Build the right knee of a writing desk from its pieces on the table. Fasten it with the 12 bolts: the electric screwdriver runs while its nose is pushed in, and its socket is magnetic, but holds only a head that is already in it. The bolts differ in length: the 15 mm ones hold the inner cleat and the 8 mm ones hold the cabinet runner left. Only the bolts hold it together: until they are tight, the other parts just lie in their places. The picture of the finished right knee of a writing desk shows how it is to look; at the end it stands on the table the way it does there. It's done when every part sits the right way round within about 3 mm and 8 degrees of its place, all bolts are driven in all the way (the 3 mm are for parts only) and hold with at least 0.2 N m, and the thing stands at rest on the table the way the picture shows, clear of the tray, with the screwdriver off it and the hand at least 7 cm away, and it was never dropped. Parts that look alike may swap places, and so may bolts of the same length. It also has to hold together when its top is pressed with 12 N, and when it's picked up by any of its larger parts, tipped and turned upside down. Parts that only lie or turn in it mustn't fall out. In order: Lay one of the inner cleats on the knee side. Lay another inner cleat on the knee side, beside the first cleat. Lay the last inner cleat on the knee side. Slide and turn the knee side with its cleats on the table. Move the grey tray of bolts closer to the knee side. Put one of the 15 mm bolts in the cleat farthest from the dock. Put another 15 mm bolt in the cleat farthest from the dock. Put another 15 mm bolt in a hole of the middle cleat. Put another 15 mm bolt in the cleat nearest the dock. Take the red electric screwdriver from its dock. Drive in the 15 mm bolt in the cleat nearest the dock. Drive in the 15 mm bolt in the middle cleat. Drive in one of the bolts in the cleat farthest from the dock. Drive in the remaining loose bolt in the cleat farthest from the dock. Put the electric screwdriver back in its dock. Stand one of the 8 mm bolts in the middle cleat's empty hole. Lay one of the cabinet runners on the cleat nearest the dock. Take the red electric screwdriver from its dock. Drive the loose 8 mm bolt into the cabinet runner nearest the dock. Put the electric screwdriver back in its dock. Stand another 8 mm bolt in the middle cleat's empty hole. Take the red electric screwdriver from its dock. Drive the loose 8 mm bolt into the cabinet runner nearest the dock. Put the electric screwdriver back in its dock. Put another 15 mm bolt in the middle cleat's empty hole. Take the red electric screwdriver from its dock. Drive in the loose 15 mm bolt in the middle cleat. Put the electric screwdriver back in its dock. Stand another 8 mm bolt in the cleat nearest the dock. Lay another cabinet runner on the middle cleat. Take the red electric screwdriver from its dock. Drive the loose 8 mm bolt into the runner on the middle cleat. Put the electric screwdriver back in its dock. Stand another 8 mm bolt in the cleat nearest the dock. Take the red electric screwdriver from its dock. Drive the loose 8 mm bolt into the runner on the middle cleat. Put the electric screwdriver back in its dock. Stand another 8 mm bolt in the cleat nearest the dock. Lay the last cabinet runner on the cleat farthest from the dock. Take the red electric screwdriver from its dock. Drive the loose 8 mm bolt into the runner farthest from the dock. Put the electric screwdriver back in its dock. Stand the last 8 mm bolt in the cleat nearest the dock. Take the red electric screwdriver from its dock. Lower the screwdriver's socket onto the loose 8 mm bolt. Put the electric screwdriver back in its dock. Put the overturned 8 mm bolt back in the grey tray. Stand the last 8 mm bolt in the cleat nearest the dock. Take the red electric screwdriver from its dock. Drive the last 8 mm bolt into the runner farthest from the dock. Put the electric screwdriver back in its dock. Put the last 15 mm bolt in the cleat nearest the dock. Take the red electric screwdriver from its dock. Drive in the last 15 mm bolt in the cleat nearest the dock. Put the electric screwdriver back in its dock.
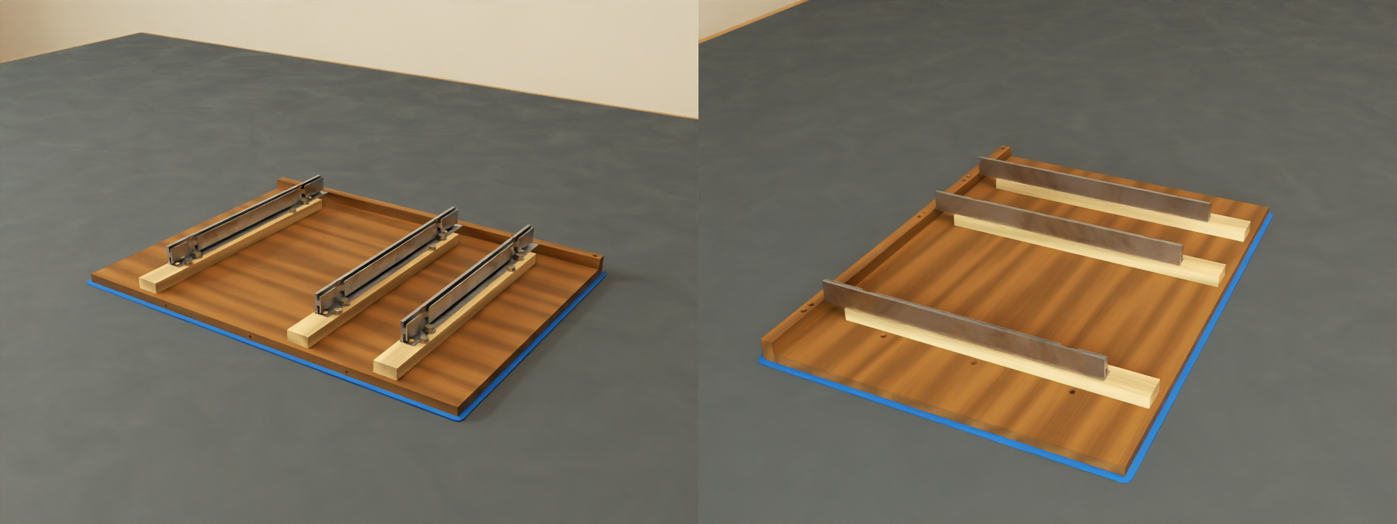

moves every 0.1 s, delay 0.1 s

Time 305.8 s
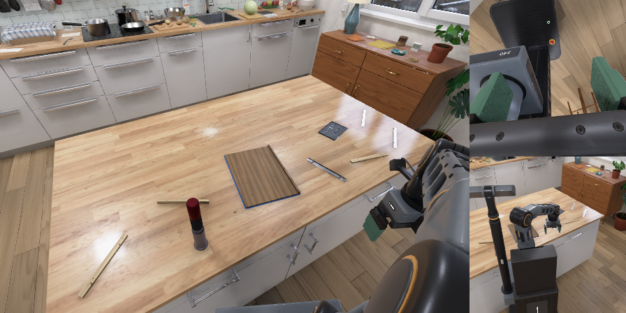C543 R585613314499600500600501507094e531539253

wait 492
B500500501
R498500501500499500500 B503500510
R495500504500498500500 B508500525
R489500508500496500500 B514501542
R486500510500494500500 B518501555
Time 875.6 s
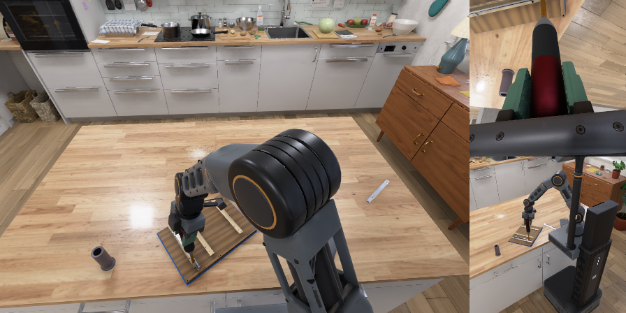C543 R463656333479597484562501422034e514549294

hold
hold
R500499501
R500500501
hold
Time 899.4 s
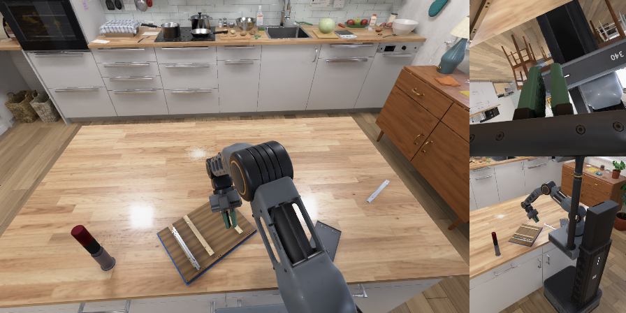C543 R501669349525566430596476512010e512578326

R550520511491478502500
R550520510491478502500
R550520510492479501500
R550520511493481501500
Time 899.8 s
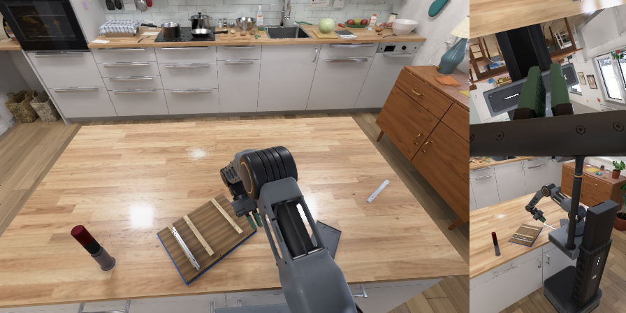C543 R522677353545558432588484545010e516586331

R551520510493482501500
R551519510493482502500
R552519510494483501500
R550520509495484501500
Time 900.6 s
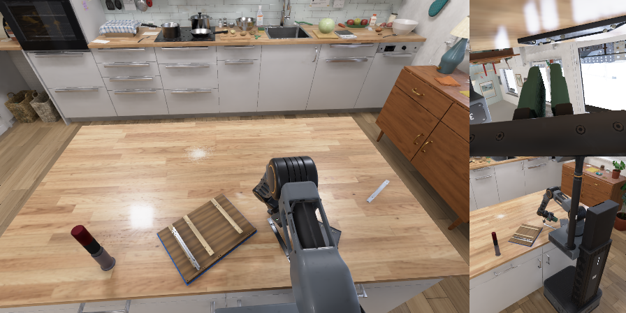C543 R564694360570549448560500580010e532598339

R514506504500497500500
hold
R501500501
hold
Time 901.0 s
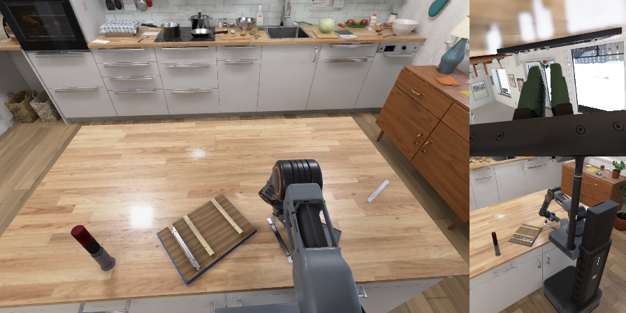C543 R570696362571549450557501582010e536601340

hold
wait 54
R503501498
R510502493
R517504488
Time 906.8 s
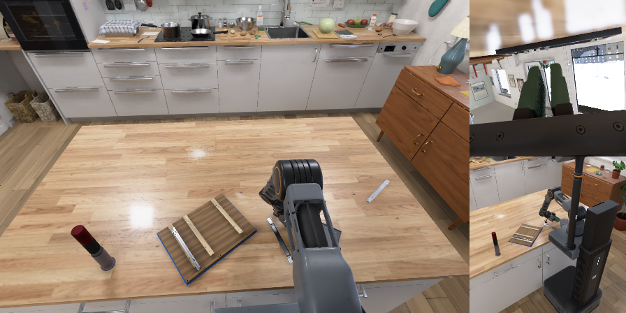C543 R571697361571549450557501582010e536601340

R521505485500499500500
R520506486
R515507490
R510508493
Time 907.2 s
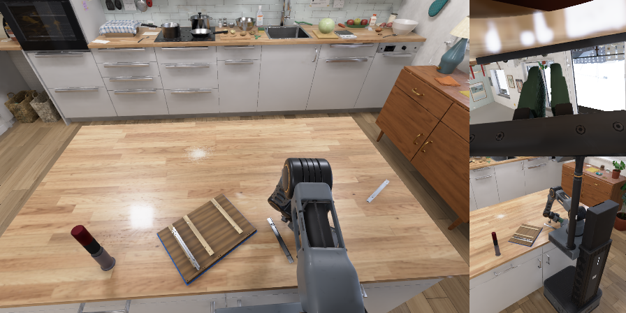C543 R579699356572549451556501583010e541600340

R504507497
R500505499
hold
hold
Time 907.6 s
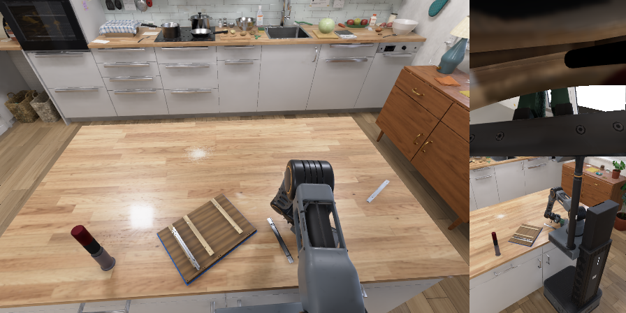C543 R581702354572549451556501583010e543602340

hold
hold
hold
R501500501
R501500501501500500490
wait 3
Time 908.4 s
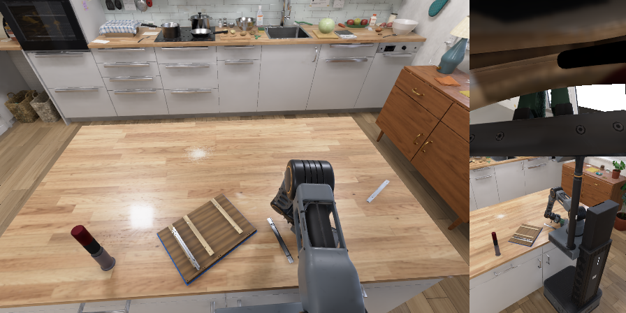C543 R581702354572549451556500583010e543602340

hold
hold
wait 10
R500497500
R499488500
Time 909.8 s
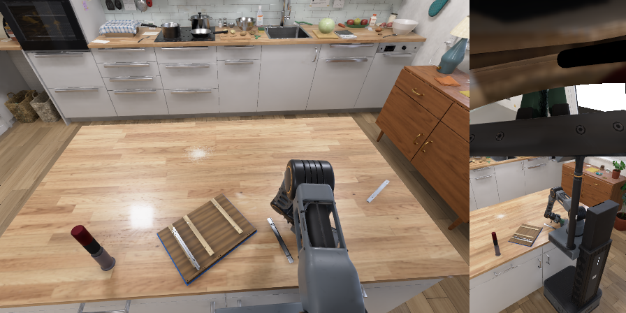C543 R581702354572549451556500583006e543602340

R495480500
R487477500502500499500
R476480499505500498500
R463488497511500497500
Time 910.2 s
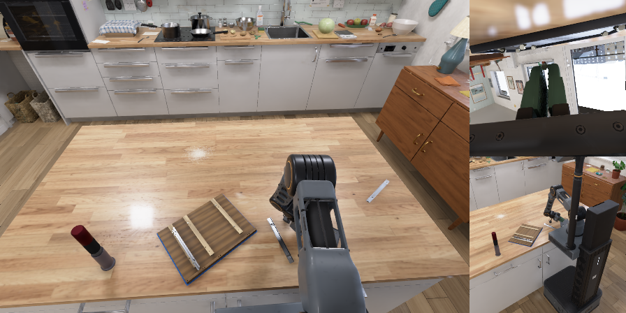C543 R578694354572550452556498583006e541595338

R454497495518501496500
R449501494523505497500
R449502494527508498500
R450501495529511499500
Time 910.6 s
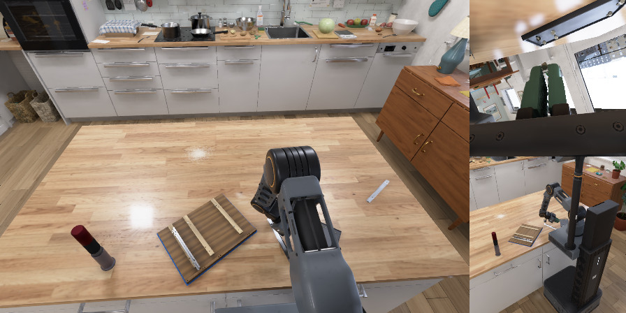C543 R560692353574556463557475578006e528587335

R452500496530514501500
R454499497530516503500
R455499498529518504500
R456501499528519505500
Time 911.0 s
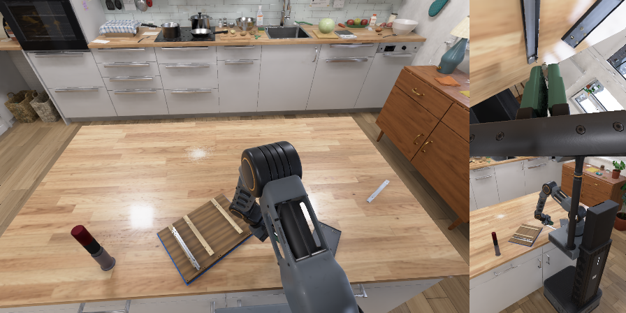C543 R538692351568570478570447548006e516580328

R457502499527520506500
R458501498526521508500
R458500497524522509500
R456500497523523510500
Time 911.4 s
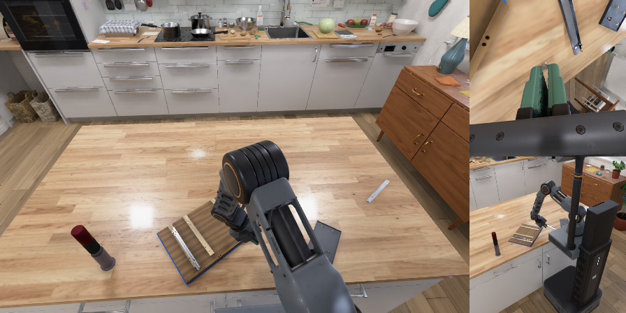C543 R520692350557581491582442501006e508575322

R454501497522524511500
R453501496520524513500
R451500495519524514500
R450499496517524515500
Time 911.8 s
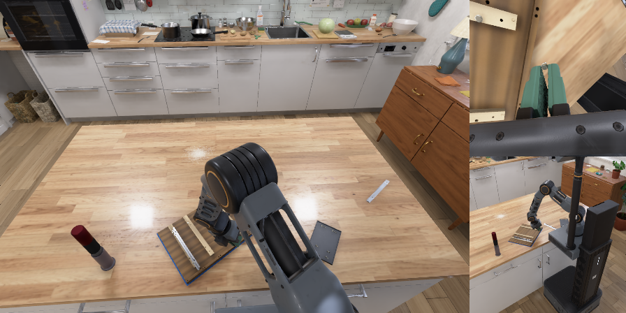C543 R500692348542591502581463455006e502572315

R449499497515522515500
R451500497512517514500
R457500496509513512500
R470499496504507507500
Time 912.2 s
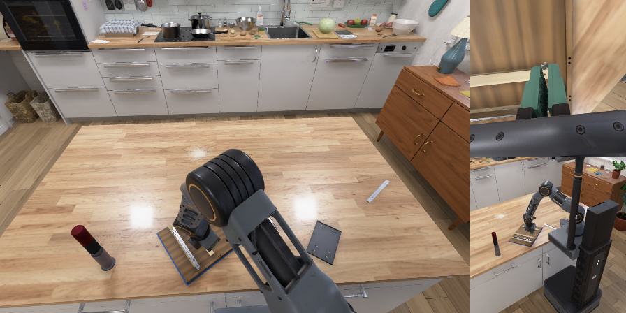C543 R478692346525596513567492426006e495571309

R482499498502502504500
R492500499
hold
hold
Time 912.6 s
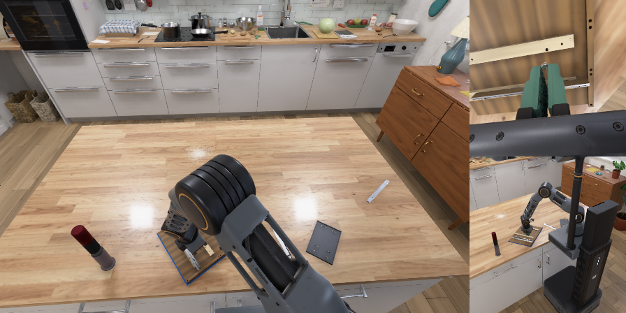C543 R469691345519597516562501422006e493571306

hold
hold
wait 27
R501505501
R501513501
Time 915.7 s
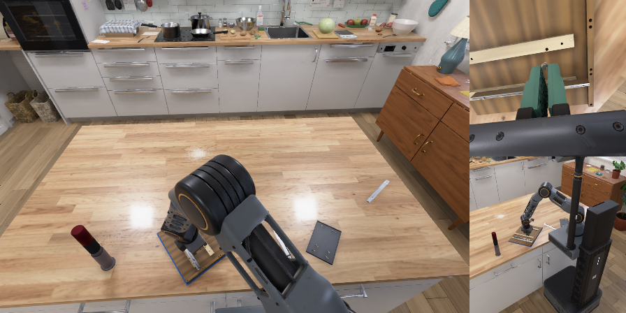C543 R469692345519597516562501422006e493571307

R501518501
R502520501
R502516501
R502511501
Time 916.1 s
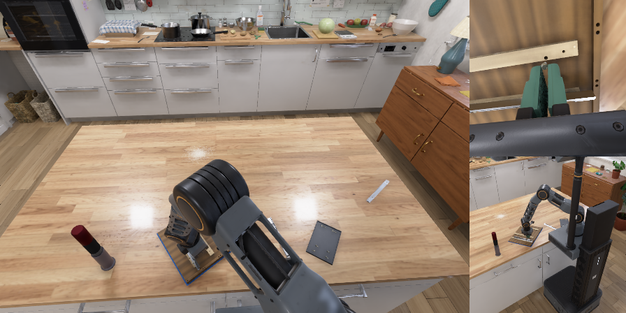C543 R470700345519597515562500422006e490576309

R501506501
hold
hold
R500500500
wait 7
R500500499
R500501499
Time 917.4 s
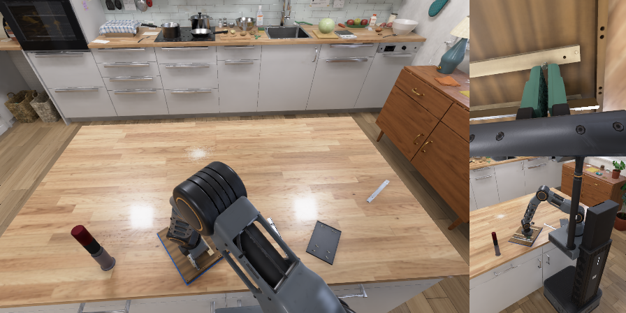C543 R470702345519597516562501422006e490579310

hold
R500502500
R500502500
hold
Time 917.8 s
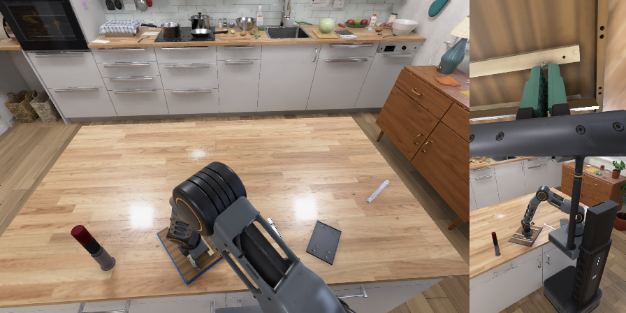C543 R470702345519597516562501422006e489579310

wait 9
R500501500
R500502500
R500502500
R500501500
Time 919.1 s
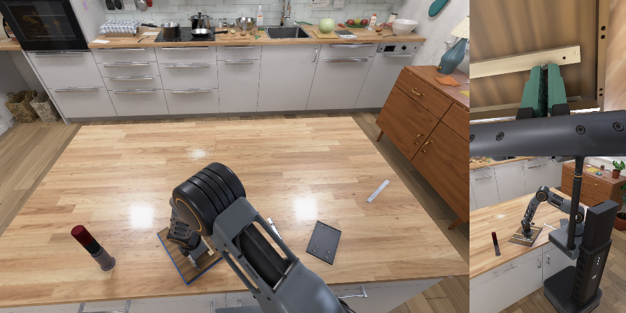C543 R470703345519597516562501422006e489580311

R500501500
hold
hold
hold
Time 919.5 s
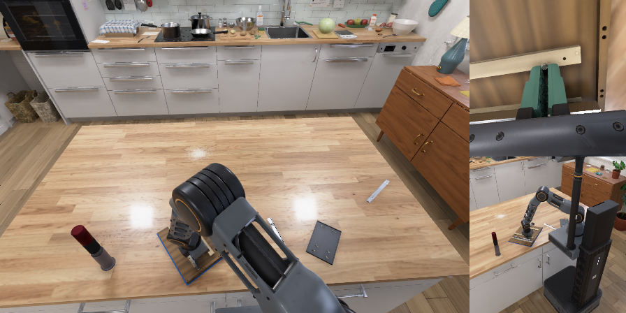C543 R470704345519597516562501422006e489580311

hold
hold
hold
hold
R500500500500500500514
R500500500500500500507
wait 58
R500499500
R499493499
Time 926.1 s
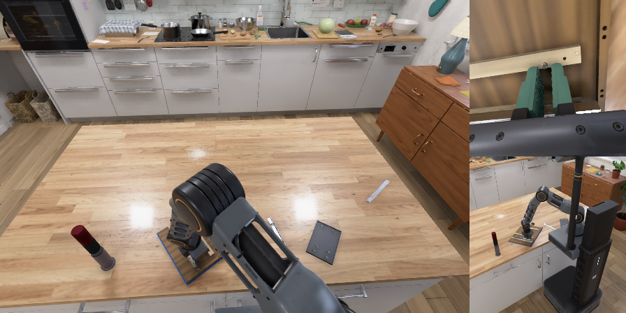C543 R470704345519597516562501422013e489580311

R497486498500500500540
R495478497500501500540
R491471498499501501540
R483466500499503502540
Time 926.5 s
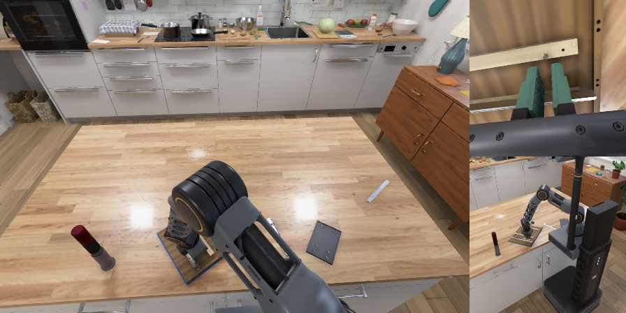C543 R469698344519597516562501422013e490576308

R474464502499505504540
R467465502498507505537
R464465501497508506500
R465464501497508507500
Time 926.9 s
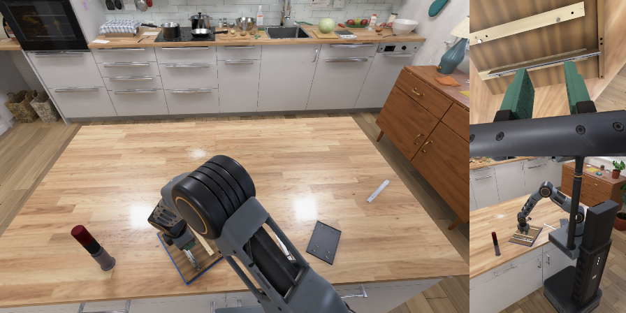C543 R458682345514598513556502417042e492569303

R466462501497509508500
R467461500497510508500
R465460501497510508500
R465461502496510508500
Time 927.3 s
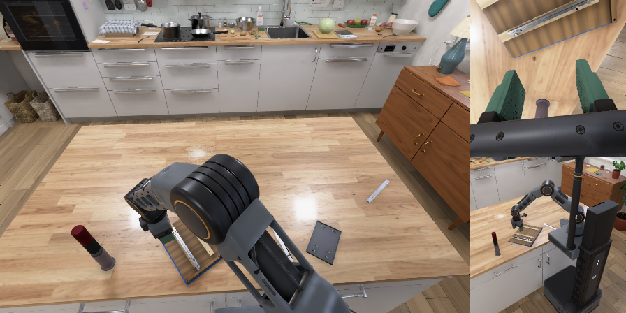C543 R443666345504600507544504410061e493565300

R464461503496510509500
R462464502497511509500
R461469499497510508500
R457477495497510508500
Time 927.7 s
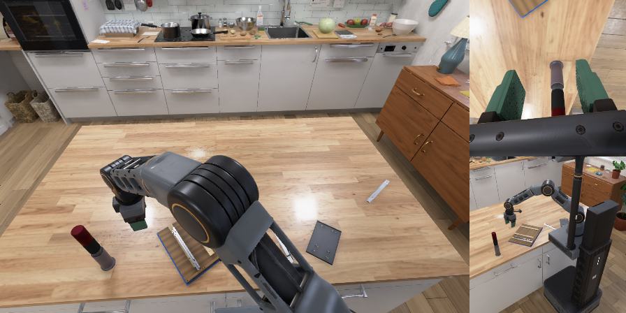C543 R427649346492600502529504404061e492565298

R454483492497510508500
R451490489497509507500
R450496486498508507500
R453504484498506506500
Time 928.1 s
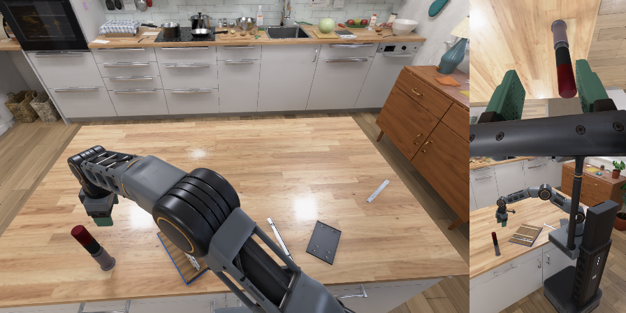C543 R407641342482598499514502401061e485572298

R457508482498505505500
R468508485499503504500
R480505490500502502500
R490501495
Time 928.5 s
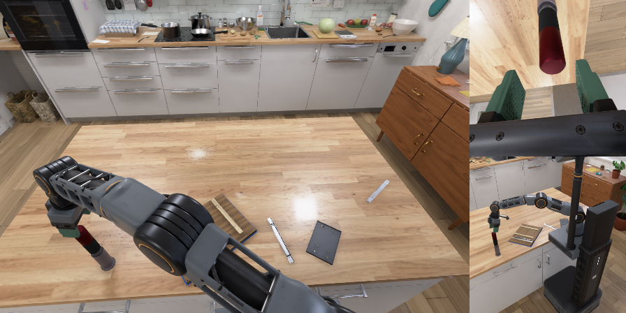C543 R389643335475597498506500400061e476585297

R497501499
hold
hold
hold
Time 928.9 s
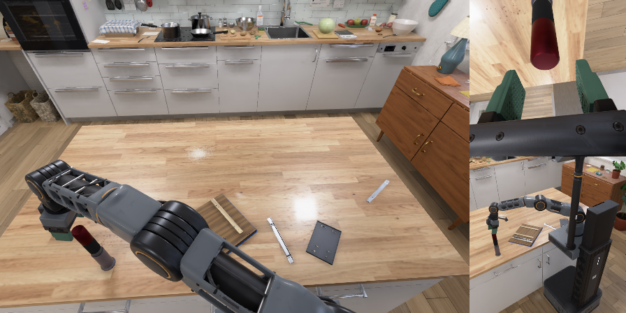C543 R386644334474597499505500400061e474588296

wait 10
R500501500500500500492
R500507500
R500515500
R500524500
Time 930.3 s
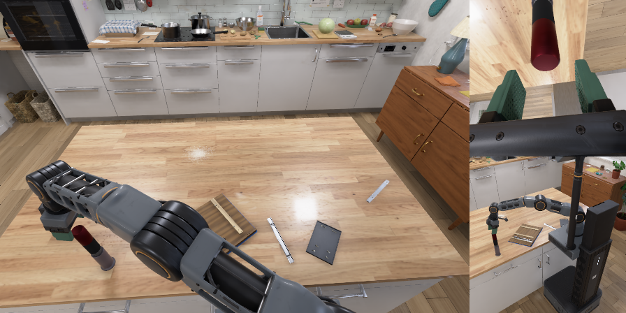C543 R386645334474597499506500400055e474588296

R500529499
R499527499
R500523500
R500516501
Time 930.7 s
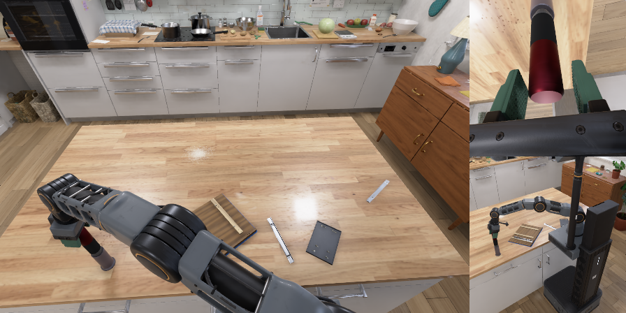C543 R386656334475597499505500400053e473592297

R500510501
R500504500
hold
hold
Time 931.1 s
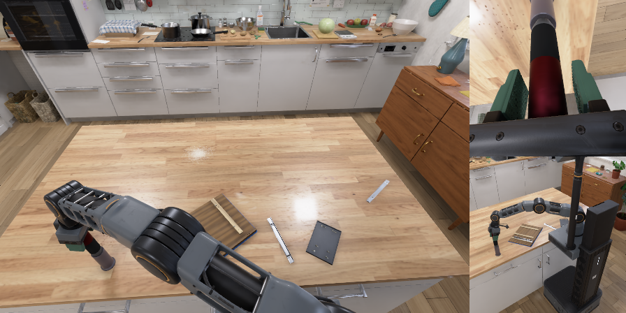C543 R386661334474597499505500400053e473594297

R500499500500500500460
R500500500500500500460
R500500500500500500460
hold
R500500500500500500460
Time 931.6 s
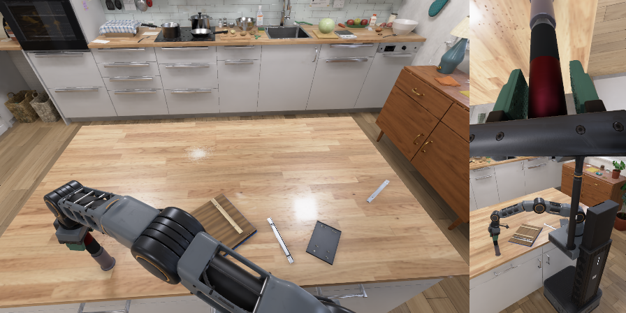C543 R386661334474597499505500400044e473594297

R500500500500500500464
hold
hold
hold
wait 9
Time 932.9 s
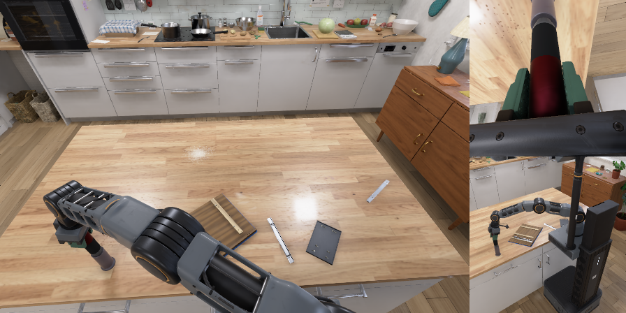C543 R386661334474597499505501400034e473594297

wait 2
R501493499
R501484499
R502471499
R502464501
R501460501
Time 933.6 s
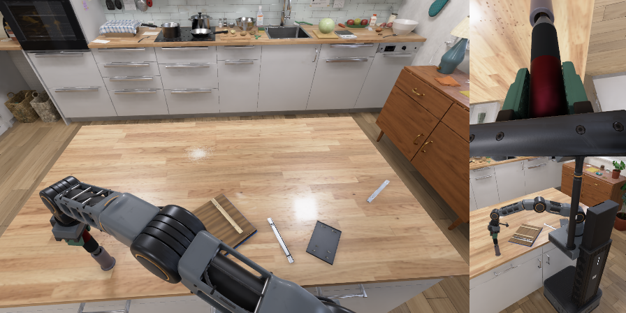C543 R387655334475597499506500400034e474591297

R500461499
R499461499501498502500
R500463500502497503500
R506464502502495503500
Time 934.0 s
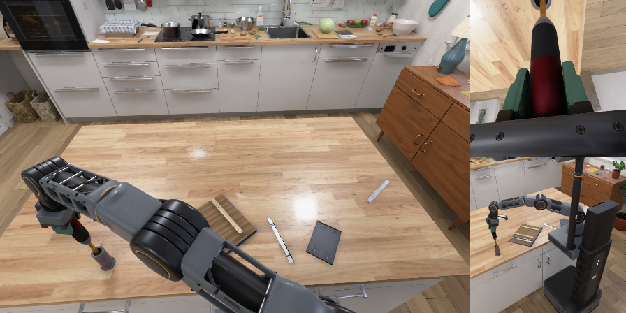C543 R387639333474596499507501400034e475586296

R514468502502493501500
R527481505501492499500
R541498507499490496500
R548509508498489494500
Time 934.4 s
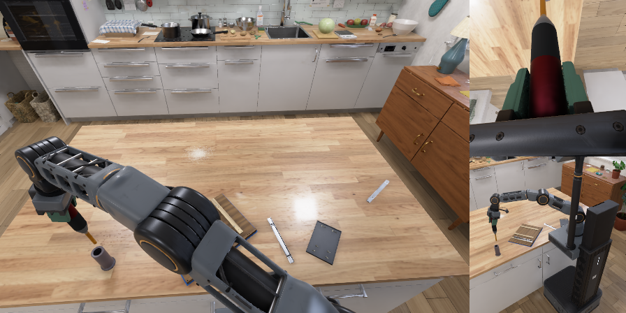C543 R392626335472596499516504401034e481576295

R549511509499488495500
R549510508499487497500
R551509508499486498500
R550510507499486499500
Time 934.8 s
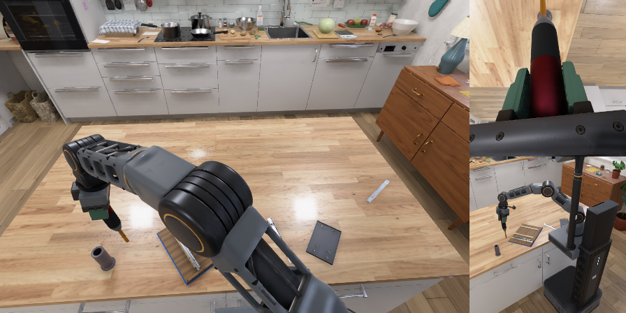C543 R413631338478597492534500406034e492563296

R548512506500487500500
R550512506500488500500
R551511507500489501500
R551511509500491501500
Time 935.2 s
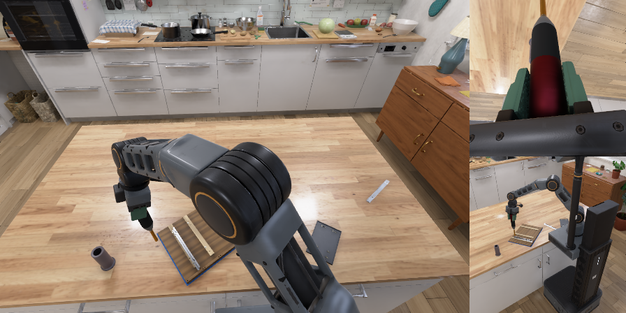C543 R435636341480597488552500415034e503555295

R549511510500493501500
R548510510500494501500
R547509510500496501500
R543514508
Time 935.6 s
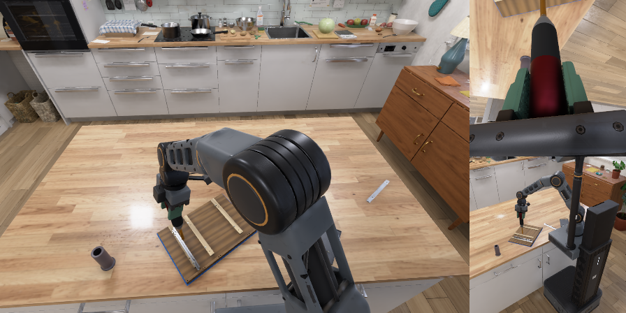C543 R457642346479597486562502421034e513551296

R537521506499500499500
R524522503
R510518501499501499500
R502510500
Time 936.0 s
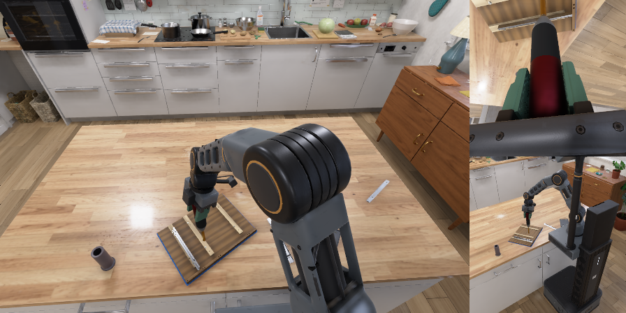C543 R472650348479597485563501422034e518550298

R500504500
hold
hold
hold
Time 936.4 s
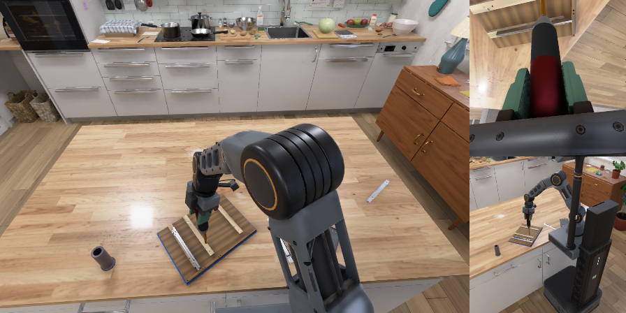C543 R473653348480597484562500422034e517551300

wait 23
R499499498
R498500496
R497501496
R498503496
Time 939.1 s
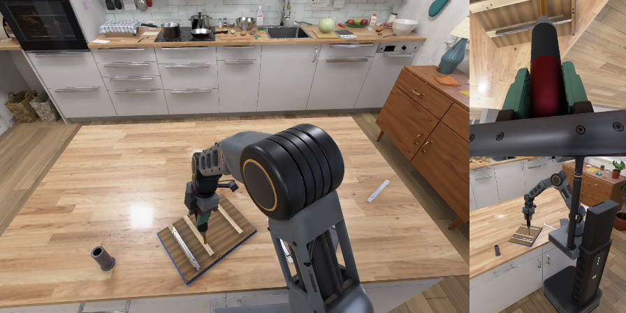C543 R472653347480597484562500422034e517551300

R499504497
R500505499
R501505500
R501505500
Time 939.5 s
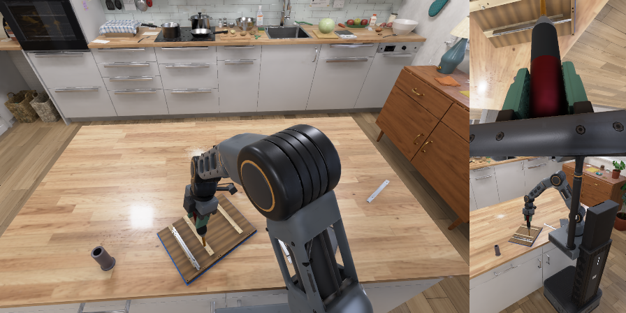C543 R471655346480597484562500422034e516552300

R501503500
R501501501
hold
R500499500
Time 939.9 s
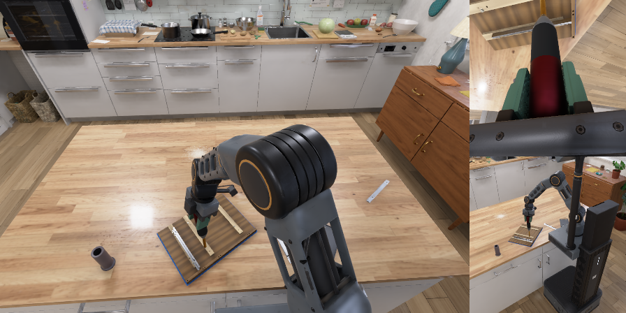C543 R472657346480597484562500422034e516553301

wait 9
R501500500
hold
R501501500
hold
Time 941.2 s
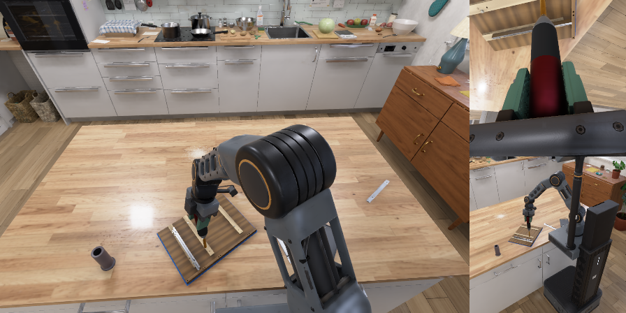C543 R472658346480597484562500422034e515553301

R500500500
hold
R500501500
hold
